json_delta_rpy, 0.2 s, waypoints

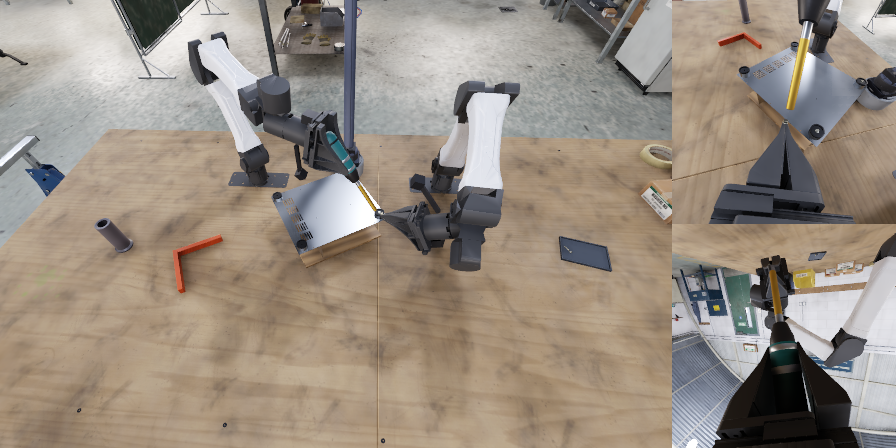R 283 13 261, 32 93 -16, -94 30 -13, 33. L 332 106 157, -24 -83 -50, -93 34 -13, 0. Camera 806 51 719, -62 -8 -78, -8 100 -4

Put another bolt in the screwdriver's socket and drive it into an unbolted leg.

{"right": {"position": {"x": -0.1, "y": -1.2, "z": 0.6}, "rotation": {"roll": -0.4, "pitch": -3.1, "yaw": 3.3}, "grip": 0.31}, "left": {"position": {"x": -0.2, "y": 0.1, "z": -0.1}, "rotation": {"roll": 0.1, "pitch": 0.1, "yaw": 0.0}}}
